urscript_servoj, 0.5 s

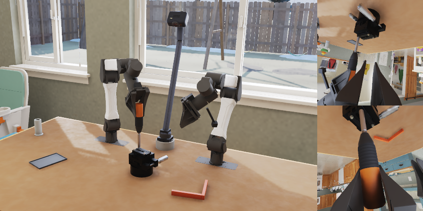R joints 52 -6 87 54 90 0, 285 -8 264, 44 57 -70, -79 61 0, 36. L joints 6 -35 112 67 48 -43, 248 187 235, 36 -71 -60, 89 45 0, 17. Camera 1555 667 728, -87 -40 -28, -42 91 2
servoj([0.9137, -0.1036, 1.5140, 0.9350, 1.5704, 0.0031]) # right
rq_move(133) # right
servoj([0.1111, -0.6053, 1.9603, 1.1614, 0.8382, -0.7518]) # left
rq_move(198) # left

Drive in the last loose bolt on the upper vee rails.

servoj([0.9137, -0.1041, 1.5178, 0.9322, 1.5704, 0.0031]) # right
rq_move(167) # right
